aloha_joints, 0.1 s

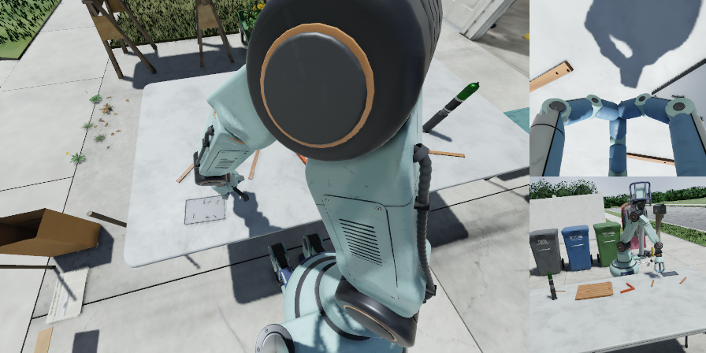R joints -41 21 122 -49 28 -12, 348 250 50, 27 -7 -96, -9 99 -10, 0, tips 0 -7 132, 7 4 133, -7 4 132. Torso joints 180. Base. Head -14 62. Camera 41 194 650, 46 -11 -88, -24 -97 0
[-0.715, 0.362, 2.132, -0.855, 0.482, -0.211, 0.00, 0.000, -0.007, 0.132, 0.007, 0.004, 0.133, -0.007, 0.004, 0.132, 0.180, 0.000, 0.000, 0.000, -0.245, 1.081]

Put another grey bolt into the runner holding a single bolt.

[-0.653, 0.325, 2.183, -0.830, 0.467, -0.200, 0.00, 0.000, -0.004, 0.130, 0.004, 0.001, 0.130, -0.003, 0.001, 0.129, 0.180, 0.000, 0.000, 0.000, -0.247, 1.079]
